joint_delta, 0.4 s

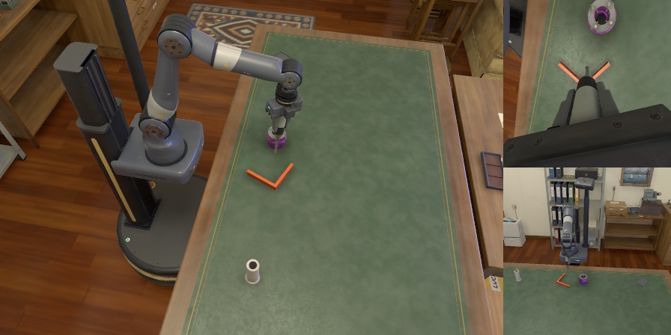R joints -5 24 78 -1 81 57, 488 34 243, -6 -2 -100, 79 61 -6, 32. Torso joints 430. Base. Camera 555 -859 1205, -11 58 -80, 98 19 0

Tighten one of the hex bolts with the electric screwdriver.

R385518483503472497468 B500500500
